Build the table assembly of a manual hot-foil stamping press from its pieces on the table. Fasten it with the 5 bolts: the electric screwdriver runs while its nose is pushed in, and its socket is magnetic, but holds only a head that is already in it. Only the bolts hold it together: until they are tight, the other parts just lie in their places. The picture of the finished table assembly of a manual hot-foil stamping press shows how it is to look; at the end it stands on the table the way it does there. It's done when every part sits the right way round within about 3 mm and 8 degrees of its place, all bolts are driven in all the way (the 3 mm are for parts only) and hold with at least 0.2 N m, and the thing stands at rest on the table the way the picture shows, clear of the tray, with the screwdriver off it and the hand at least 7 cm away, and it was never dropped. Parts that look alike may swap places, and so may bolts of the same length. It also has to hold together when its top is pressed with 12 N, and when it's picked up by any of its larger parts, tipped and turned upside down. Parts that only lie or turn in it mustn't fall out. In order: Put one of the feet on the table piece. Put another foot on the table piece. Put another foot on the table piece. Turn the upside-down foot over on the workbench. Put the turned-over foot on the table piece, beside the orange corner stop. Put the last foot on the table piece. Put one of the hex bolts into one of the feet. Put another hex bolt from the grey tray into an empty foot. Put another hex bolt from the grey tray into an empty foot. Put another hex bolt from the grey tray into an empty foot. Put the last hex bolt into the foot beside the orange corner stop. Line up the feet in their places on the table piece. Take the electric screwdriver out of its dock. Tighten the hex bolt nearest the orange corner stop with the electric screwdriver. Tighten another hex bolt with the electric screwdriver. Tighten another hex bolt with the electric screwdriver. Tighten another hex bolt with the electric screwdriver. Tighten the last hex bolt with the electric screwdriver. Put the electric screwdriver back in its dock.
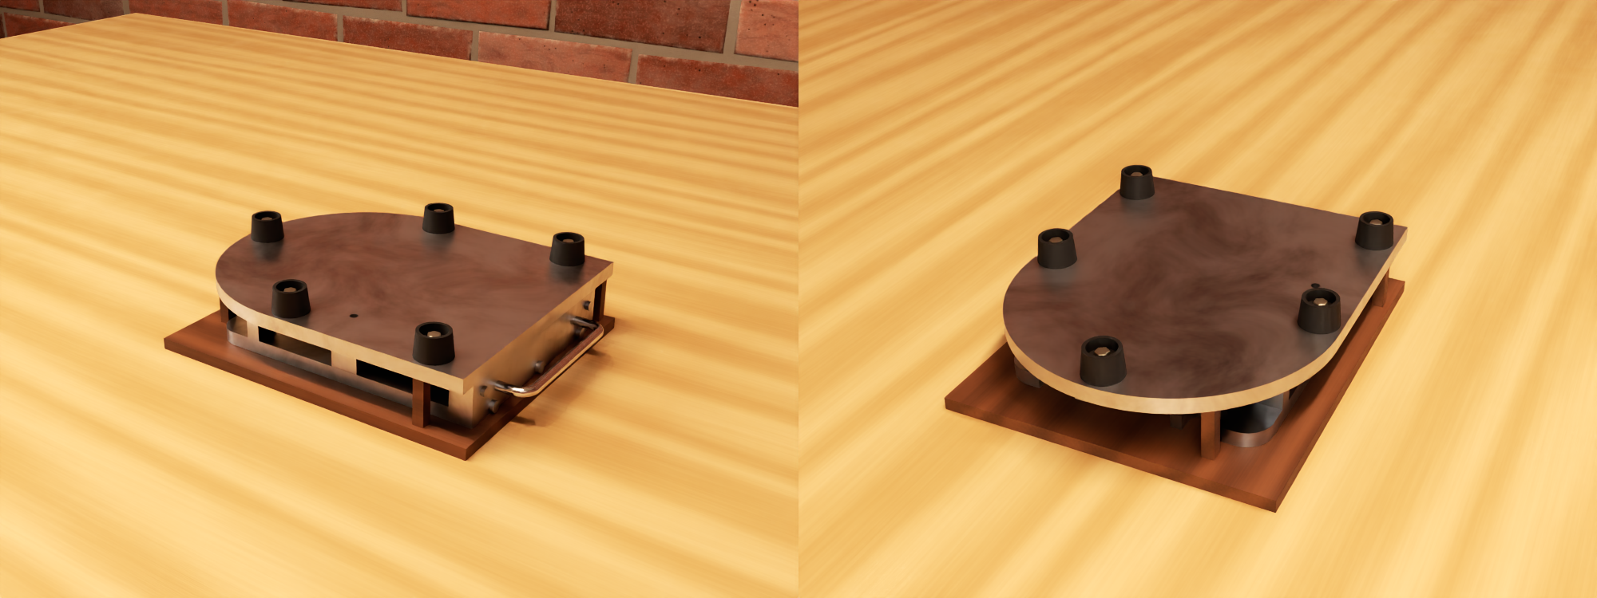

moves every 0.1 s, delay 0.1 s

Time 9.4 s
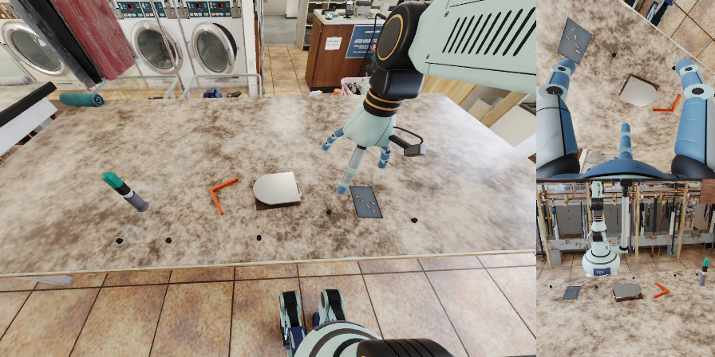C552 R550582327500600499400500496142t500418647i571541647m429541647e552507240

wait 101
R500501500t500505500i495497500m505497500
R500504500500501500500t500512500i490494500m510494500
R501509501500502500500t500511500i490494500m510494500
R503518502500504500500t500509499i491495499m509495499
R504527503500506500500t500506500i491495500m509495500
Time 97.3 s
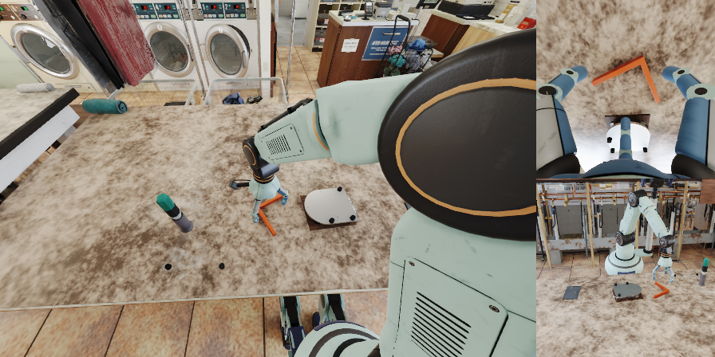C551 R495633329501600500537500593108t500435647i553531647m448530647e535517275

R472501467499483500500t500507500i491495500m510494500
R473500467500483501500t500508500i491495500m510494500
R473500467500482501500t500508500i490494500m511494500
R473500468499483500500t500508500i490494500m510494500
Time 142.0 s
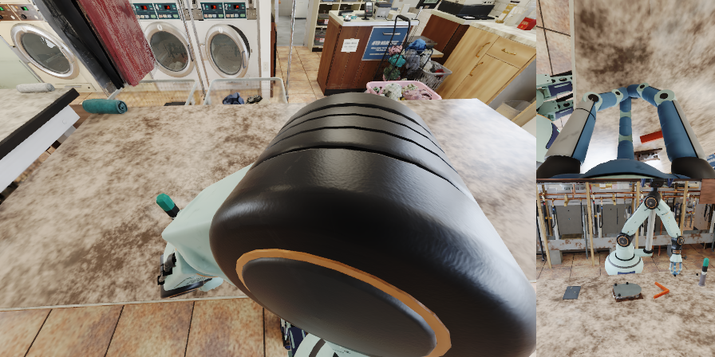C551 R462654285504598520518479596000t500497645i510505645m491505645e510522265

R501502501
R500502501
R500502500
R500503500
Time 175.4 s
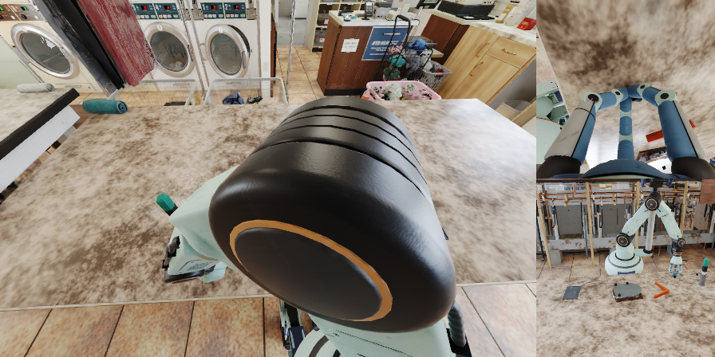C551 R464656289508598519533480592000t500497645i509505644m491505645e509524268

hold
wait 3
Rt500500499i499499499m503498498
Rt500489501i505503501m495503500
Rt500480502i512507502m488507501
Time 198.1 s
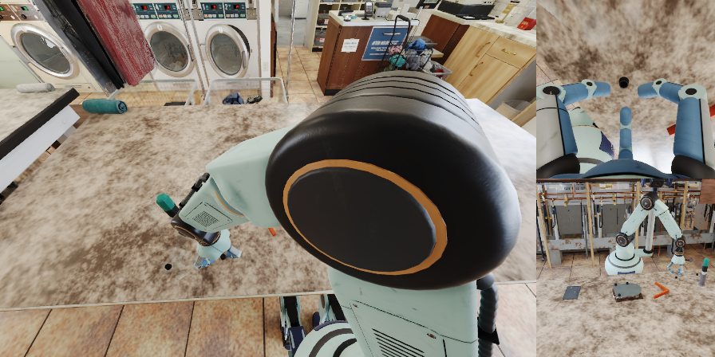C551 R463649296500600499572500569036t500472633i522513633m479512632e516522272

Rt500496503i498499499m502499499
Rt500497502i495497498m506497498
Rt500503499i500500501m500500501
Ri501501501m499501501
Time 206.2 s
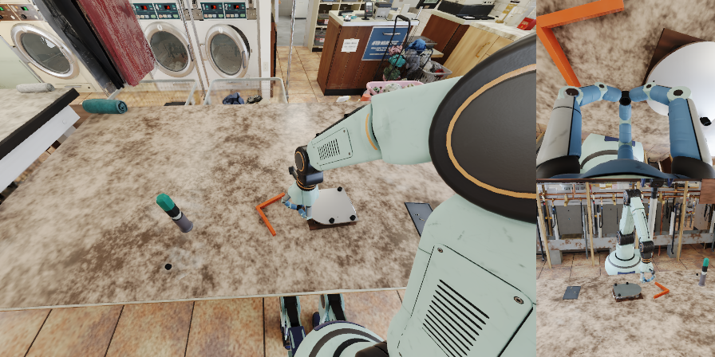C551 R531642333499600499598501479013t500485632i512507632m488506632e546516276

R519500511501508499500
R512500508500506499500
R507500505500504500500
R504501502
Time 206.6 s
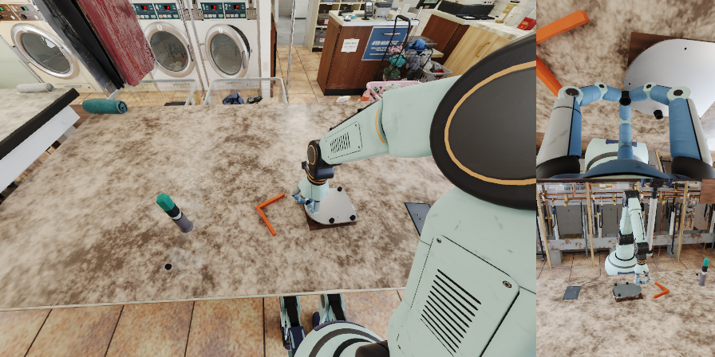C551 R537642337499600499595501470013t500485632i512507632m488506632e548517277

R502501501
R501501500500500499500
hold
hold
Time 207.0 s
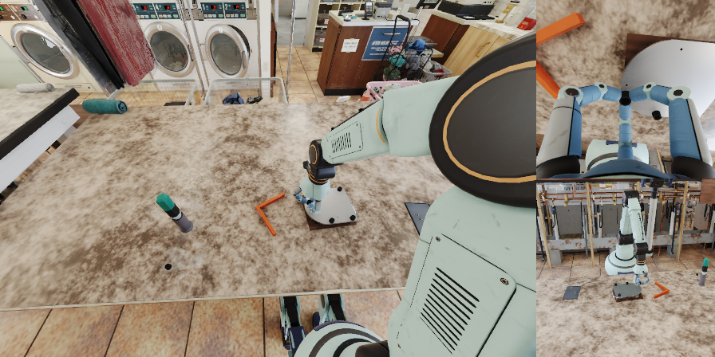C551 R538642337500600499595500469013t500485632i512507632m488506632e548517278

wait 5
Rm504499498
hold
hold
hold
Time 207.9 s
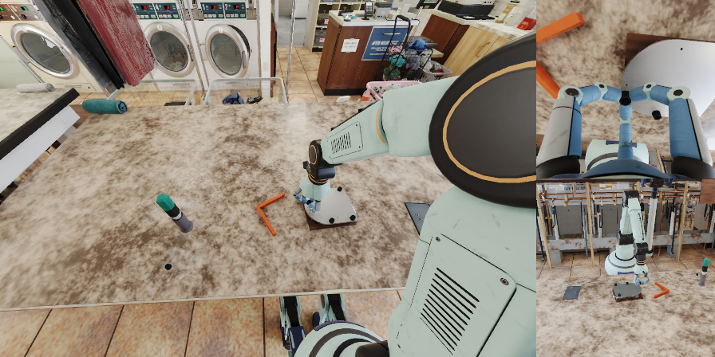C551 R538642337500600499595500469013t500485632i513507632m488507632e548517278

Rm503498498
R500501500
R500506500
R501510500
R501512500
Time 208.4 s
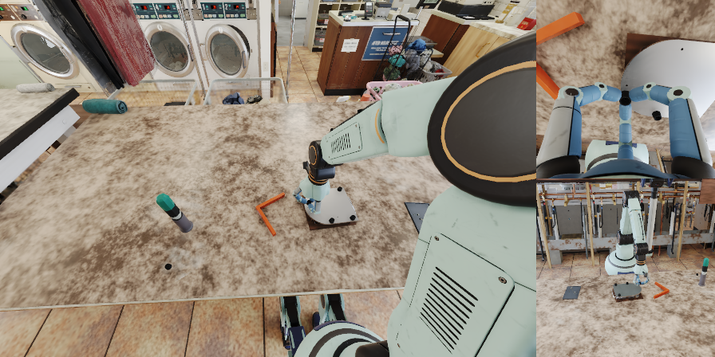C551 R538644337500600499595500469013t500485632i513507632m488506632e548518279

R501511499
R501508499
R501504500
hold
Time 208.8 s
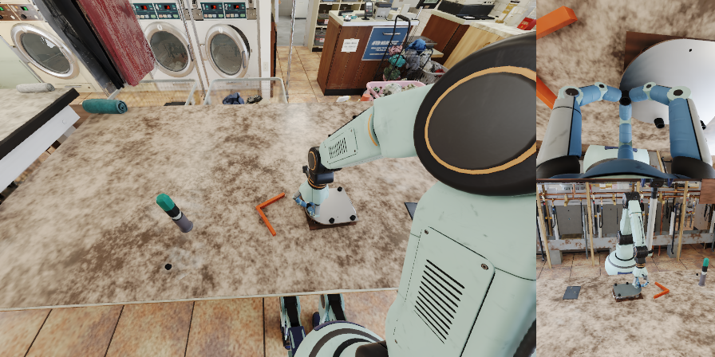C551 R538648337500600499595500469013t500485632i513507632m488506632e547519281

hold
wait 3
R500502500
R500504501
R500504501
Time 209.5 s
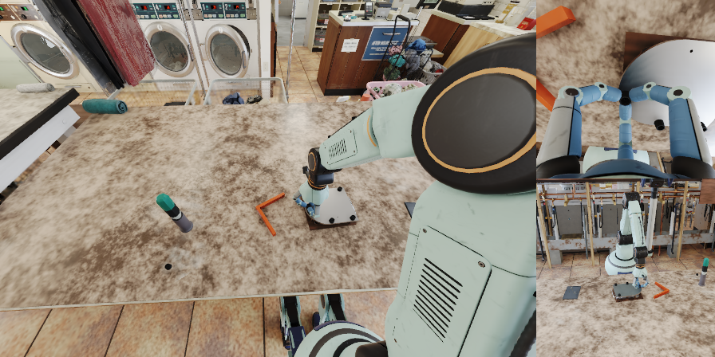C551 R538649337500600499595500469013t500485632i513507632m488506632e547519282

R500503500
R500502500
R500502500
R499502500
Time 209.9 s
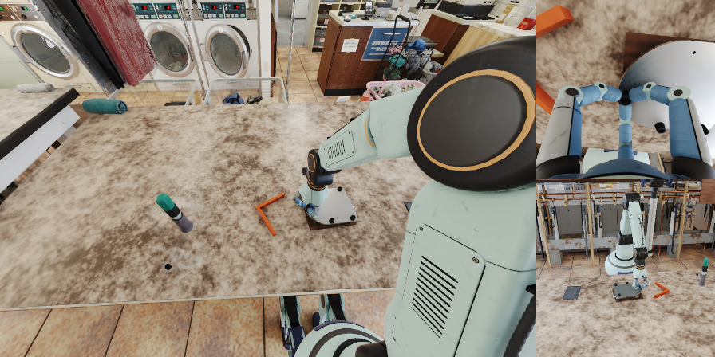C551 R538650337500600499595500469013t500485632i513507632m488506632e547520283

R499502500
R500502500i496498498
R500500500t500502499m504498498
hold
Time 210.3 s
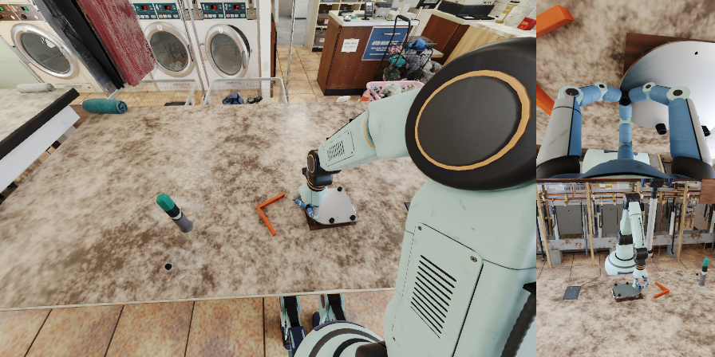C551 R538650337500600499595500469012t500485632i512506632m489506632e547520283

hold
hold
Rt500503499
hold
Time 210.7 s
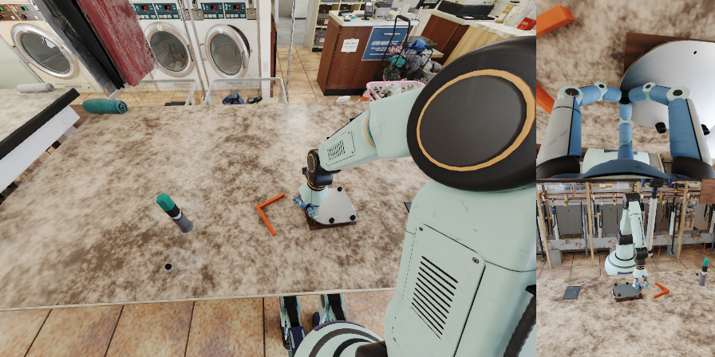C551 R538649337500600500595500469011t500485632i512506632m489506631e547520283

Rt500502499i498499499m501499499
Rt500501500i499500500m499500500
Rt500496501i503502501m496502501
Rt500491501i508505501m491505501
Rt500491501i509505501m491505501
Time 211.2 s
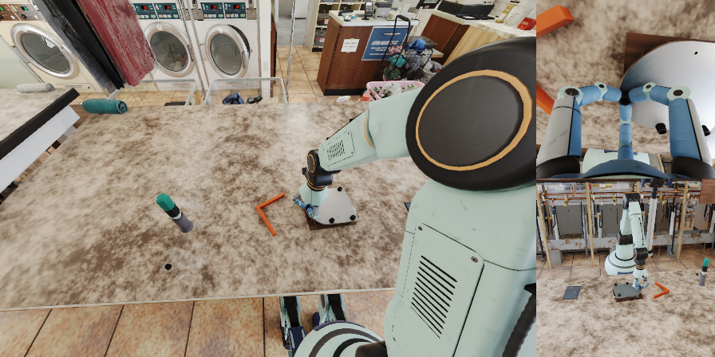C551 R538650337500600499595500469018t500482632i514508632m486508632e547520283

Rt500493501m494504501
Rt500499500i505503501
hold
hold
hold
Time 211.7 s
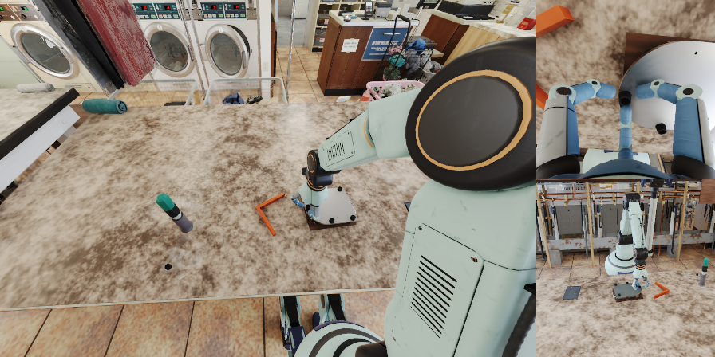C551 R538650337500600499595500469031t500477633i520512633m480512633e547520283

hold
hold
hold
Ri500500501
hold
hold
Ri499500500
hold
hold
hold
Ri499499500
hold
hold
hold
hold
hold
hold
Rm500499500
hold
hold
hold
hold
hold
hold
Ri501501501m500501500
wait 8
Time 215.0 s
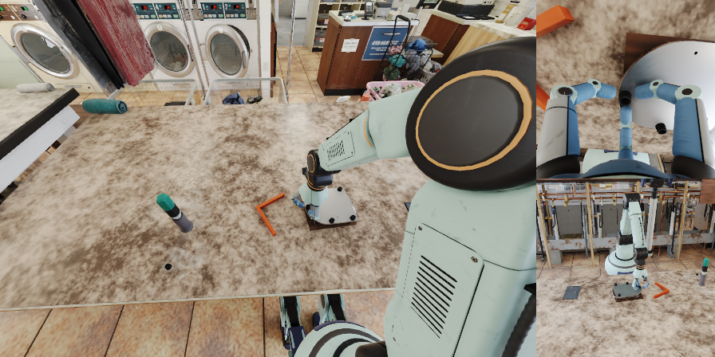C551 R538650337500600499595500469030t500477633i520511633m480512633e547520283

hold
hold
hold
hold
hold
Ri502501501
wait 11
R500497500
R500492500i501501501
R499485500
R498478500i499499500
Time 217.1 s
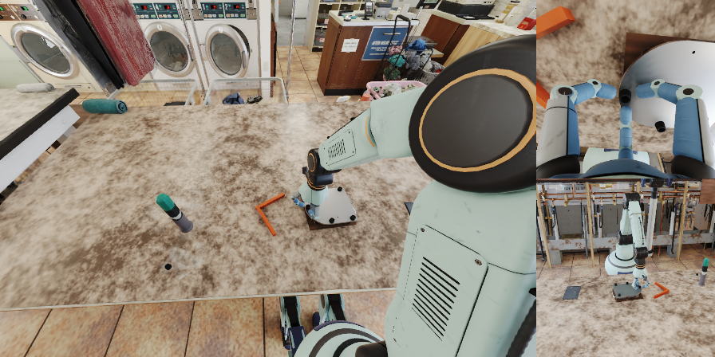C551 R538648337500600499595500469031t500477633i521512633m480512633e548518280

R496469499i499499499
R494460497
R493455496
R492454496t500499500i501500500m499500500
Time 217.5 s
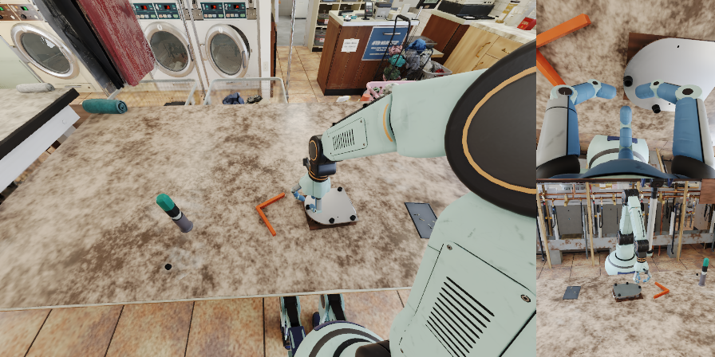C551 R536633336500600500595500469030t500477633i520511633m480512633e549513269

R488457495499498500500
R483463492499495500500
R477474490500491500500
R472486488500487500500
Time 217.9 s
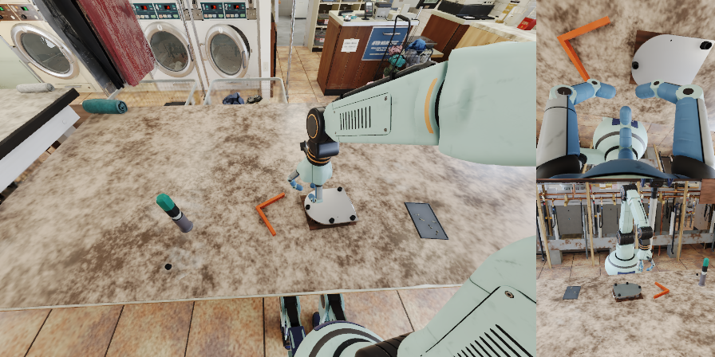C551 R530615333500600500597500474032t500476633i521511633m479512633e550509260

R467494487499484501500
R465499486499482501500
R465501486500482500500
R465500486500482500500
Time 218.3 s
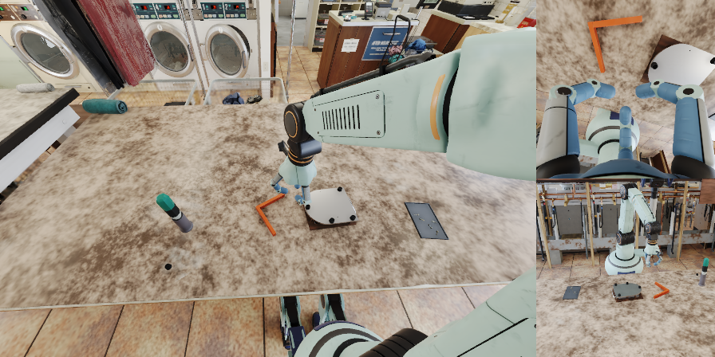C551 R516613328500600500600500499032t500476633i521511633m479512633e548509258

R464501486499482501500
R465502486499482501500
R464501486500481501500
R463500485500481501500
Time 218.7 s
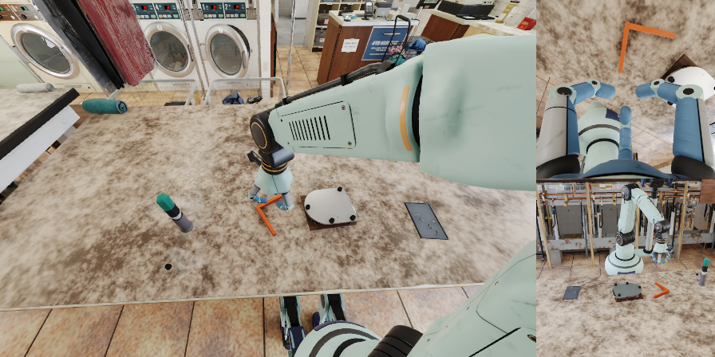C551 R500613322500600499596500526032t500476633i521511633m479512633e545509260

R463500485499482501500
R463500485499482500500
R463501485500482500500
R463501485500482501500
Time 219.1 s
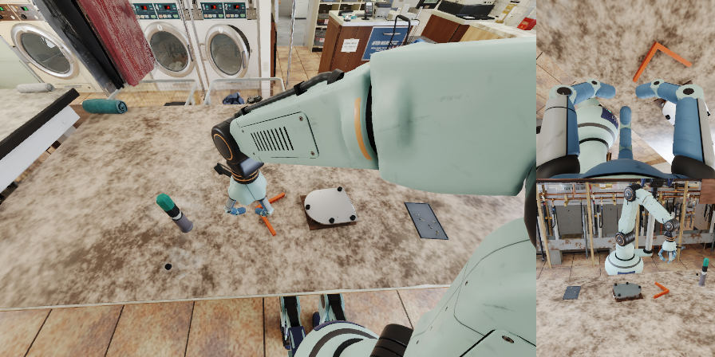C551 R484613315501600499585500552032t500476633i521511633m479512633e539511263

R464500485500482501500
R464499486500481501500
R463500486499481501500
R462501486499482501500
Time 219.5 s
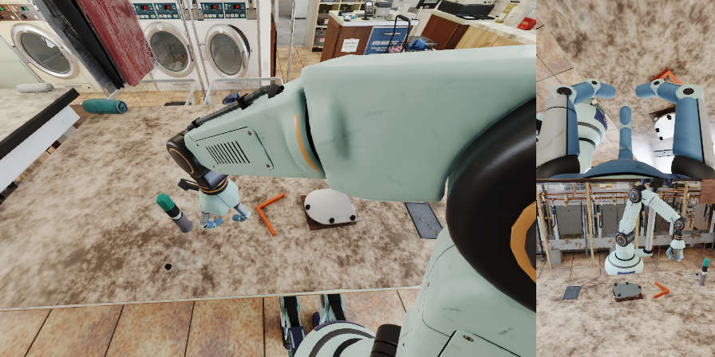C551 R468613309501600500568500574032t500476633i521511633m479512633e532513265

R462501486500482500500
R463500486500482500500
R462499486500481501500
R464500486499482501500
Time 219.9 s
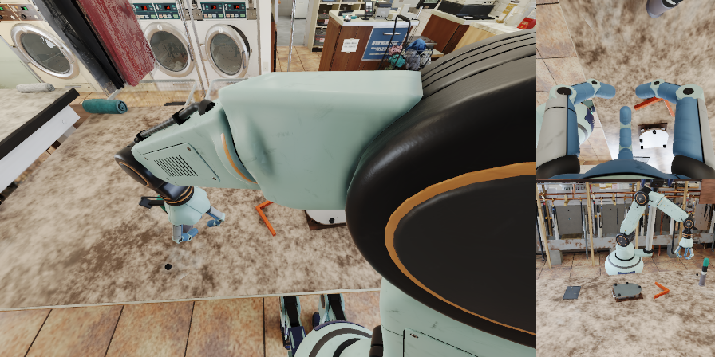C551 R452613303501600499545500589032t500476633i521511633m479512633e521517266

R464501486499482501500
R464501486500482501500
R465501486500482501500
R467502486500483500500
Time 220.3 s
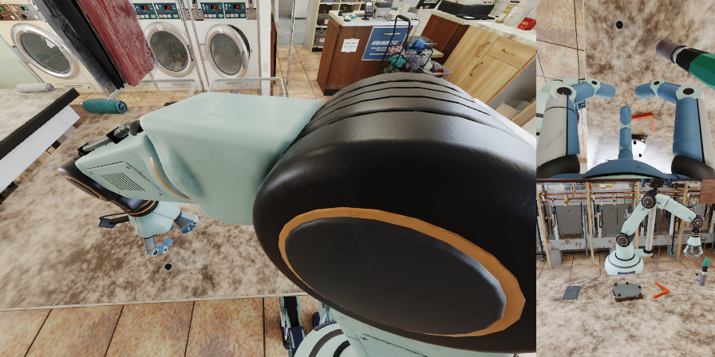C551 R436613297501600499519501598032t500476633i521511633m479512633e510522267

R470510488500486500500
R474519490500489501500
R481530493500493501500
R486540495500496501500
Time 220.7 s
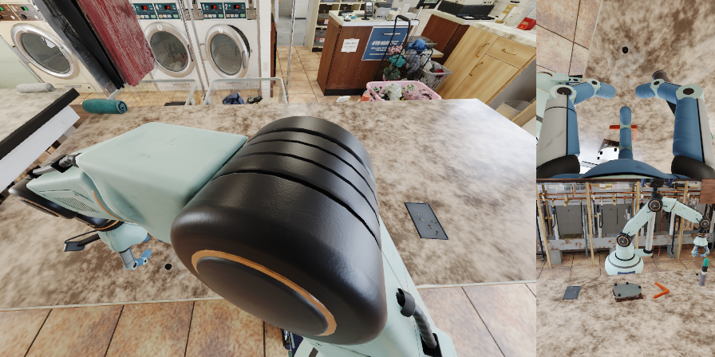C551 R424619292501600499499501600032t500476633i521511633m479512633e500529267

R490544496
R492543497
R494537497
R496531497
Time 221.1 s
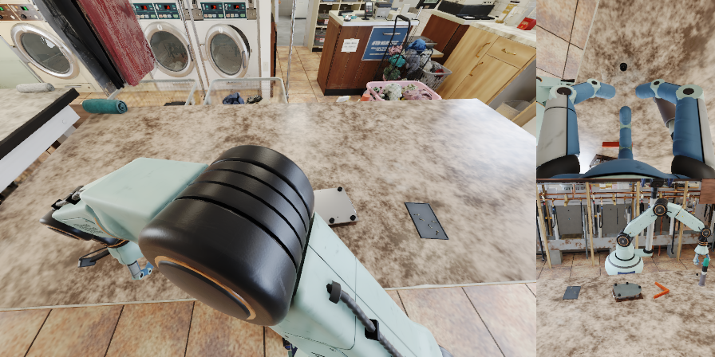C551 R419638290501600499497501600032t500476633i521511633m479512633e493536268

R498522498
R499515499500500500500
R499510499
R499505499
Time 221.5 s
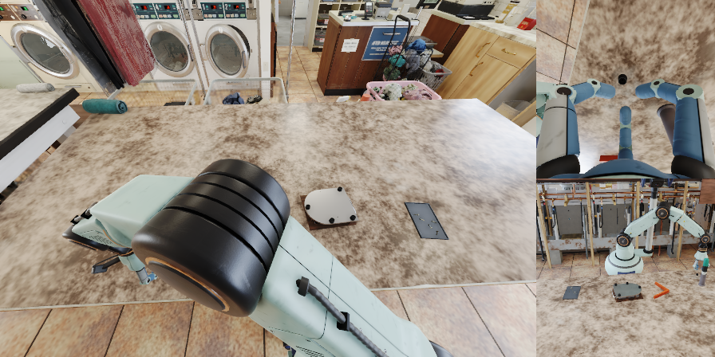C551 R418647289501600499497501600032t500476633i521511633m479512633e490540269

R500502499
hold
hold
hold
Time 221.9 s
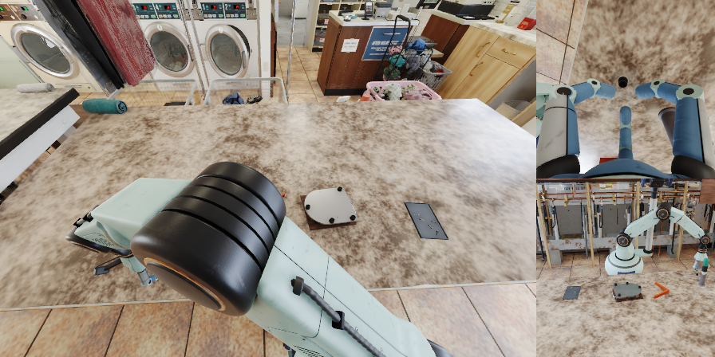C551 R418648289501600499497501600032t500476633i521511633m479512633e490540269

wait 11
R500503500
R501508500
R502513499
R502517497
